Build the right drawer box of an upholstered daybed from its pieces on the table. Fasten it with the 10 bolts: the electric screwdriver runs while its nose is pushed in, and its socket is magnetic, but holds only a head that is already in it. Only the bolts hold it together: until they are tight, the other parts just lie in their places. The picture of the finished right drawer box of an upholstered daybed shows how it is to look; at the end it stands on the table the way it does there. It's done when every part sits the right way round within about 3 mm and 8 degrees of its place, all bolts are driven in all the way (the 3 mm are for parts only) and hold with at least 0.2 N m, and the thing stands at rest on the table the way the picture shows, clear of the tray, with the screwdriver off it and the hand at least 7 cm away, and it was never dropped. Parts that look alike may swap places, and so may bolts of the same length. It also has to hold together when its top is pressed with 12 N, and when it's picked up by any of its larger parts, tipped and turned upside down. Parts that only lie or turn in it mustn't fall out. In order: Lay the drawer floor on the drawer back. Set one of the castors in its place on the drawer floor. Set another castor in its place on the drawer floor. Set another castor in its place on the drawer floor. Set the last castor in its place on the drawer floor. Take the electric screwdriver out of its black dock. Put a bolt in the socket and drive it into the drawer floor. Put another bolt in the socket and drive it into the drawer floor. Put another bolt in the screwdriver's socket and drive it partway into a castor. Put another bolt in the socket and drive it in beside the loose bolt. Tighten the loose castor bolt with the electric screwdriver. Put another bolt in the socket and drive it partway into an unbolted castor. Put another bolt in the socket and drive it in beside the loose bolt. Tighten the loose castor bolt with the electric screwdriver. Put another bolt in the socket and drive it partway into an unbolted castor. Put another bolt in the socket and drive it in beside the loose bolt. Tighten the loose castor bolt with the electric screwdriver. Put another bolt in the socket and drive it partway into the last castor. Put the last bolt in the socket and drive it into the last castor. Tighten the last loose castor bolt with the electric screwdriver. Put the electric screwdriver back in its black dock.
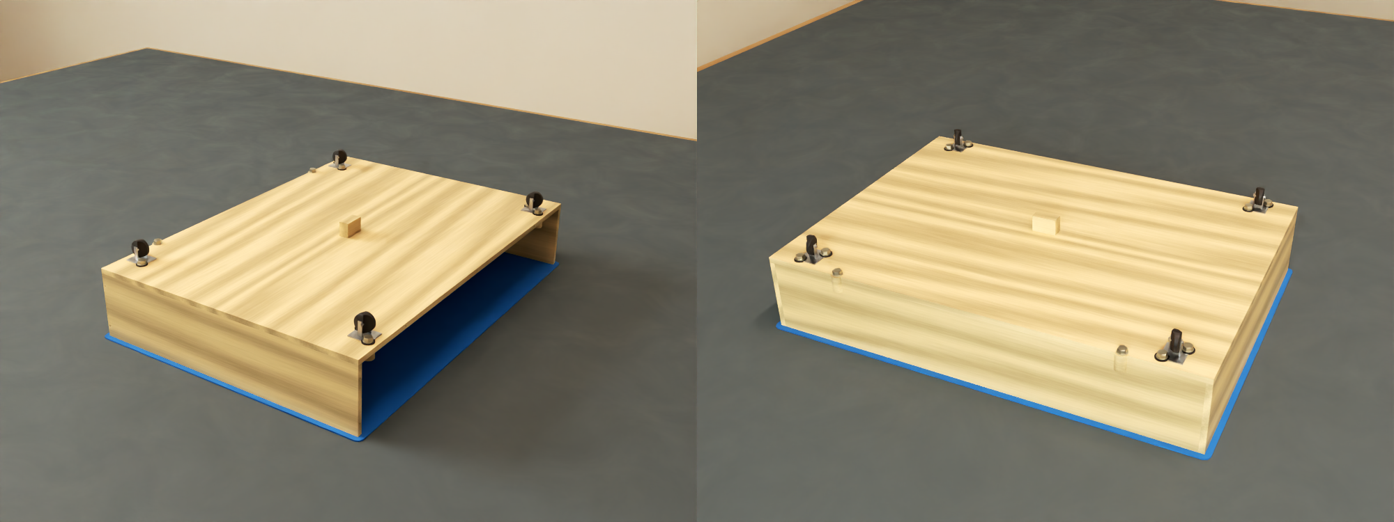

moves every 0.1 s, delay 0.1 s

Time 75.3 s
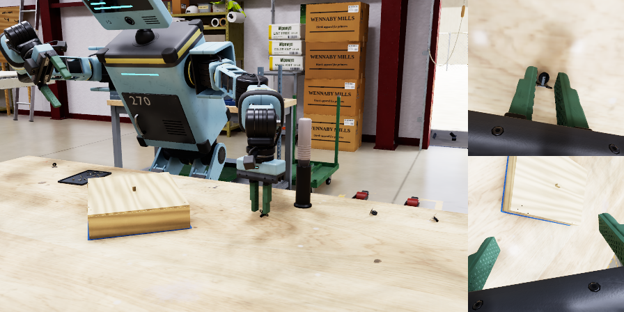C512 R381529578562570464549430447110e321514666 L515599524501600499417501556021e512531601

L500508500
L500504500
hold
hold
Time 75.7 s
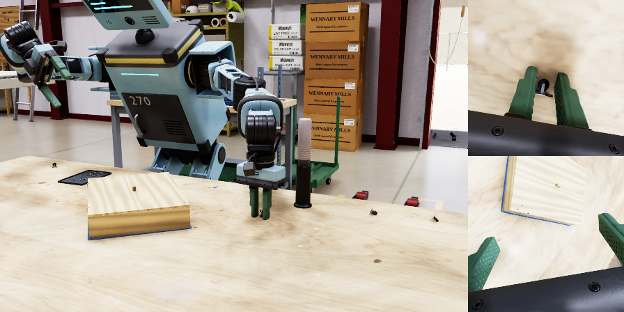C512 R381529578562570464549430447110e321514666 L515602524500600499417501556021e510533601

L501500500500500500497
L501500500500500500508
L500500500500500500497
hold
